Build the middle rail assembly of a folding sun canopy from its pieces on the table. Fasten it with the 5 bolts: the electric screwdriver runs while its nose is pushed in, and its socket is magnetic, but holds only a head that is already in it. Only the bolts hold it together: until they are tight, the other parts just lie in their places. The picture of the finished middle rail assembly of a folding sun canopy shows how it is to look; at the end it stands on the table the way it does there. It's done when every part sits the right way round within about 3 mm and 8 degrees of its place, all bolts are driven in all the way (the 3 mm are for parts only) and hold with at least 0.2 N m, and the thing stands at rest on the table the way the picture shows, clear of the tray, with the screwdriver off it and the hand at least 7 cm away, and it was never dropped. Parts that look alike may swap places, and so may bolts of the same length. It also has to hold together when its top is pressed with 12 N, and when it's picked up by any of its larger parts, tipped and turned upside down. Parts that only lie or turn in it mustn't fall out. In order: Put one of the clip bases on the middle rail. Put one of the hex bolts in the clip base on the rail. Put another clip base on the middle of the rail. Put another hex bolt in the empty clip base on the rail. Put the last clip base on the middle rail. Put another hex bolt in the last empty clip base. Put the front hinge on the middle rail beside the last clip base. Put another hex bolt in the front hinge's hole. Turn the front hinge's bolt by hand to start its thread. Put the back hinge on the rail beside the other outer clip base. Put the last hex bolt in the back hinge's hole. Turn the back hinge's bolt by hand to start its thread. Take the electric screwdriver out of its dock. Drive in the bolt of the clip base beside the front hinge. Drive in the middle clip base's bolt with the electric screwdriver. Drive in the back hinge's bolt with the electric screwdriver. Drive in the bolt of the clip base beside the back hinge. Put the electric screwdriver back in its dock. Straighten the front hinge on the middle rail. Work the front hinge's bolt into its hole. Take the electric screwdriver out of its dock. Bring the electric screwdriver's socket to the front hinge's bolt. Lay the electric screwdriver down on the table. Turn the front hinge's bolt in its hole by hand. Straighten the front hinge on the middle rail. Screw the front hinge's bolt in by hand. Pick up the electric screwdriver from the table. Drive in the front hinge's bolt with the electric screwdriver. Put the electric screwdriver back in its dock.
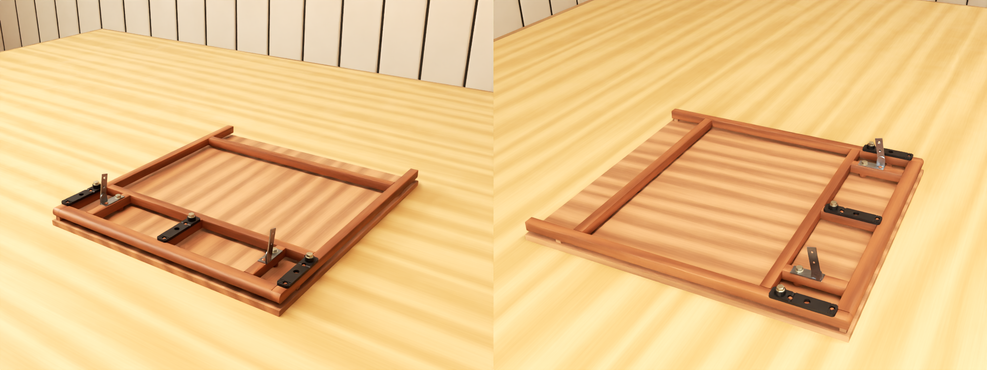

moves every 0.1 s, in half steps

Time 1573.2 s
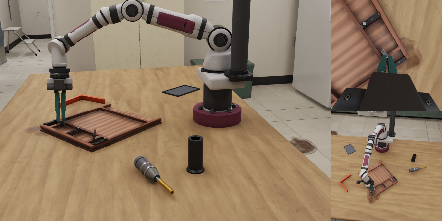C519 R409617566498597478402493482005

hold
R501526494502496500500
hold
hold
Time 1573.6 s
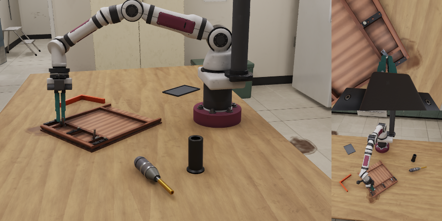C519 R409617566498598478402493480005

R501524494500498500500
R501524494500496500500
hold
hold
R501524494500498500500
